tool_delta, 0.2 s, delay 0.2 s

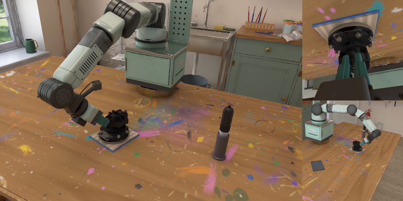R -152 457 697, 44 73 51, -75 -1 66, 11. Camera 545, 2 47 88, 100 -3 0

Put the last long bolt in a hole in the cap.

R501500501500500500489
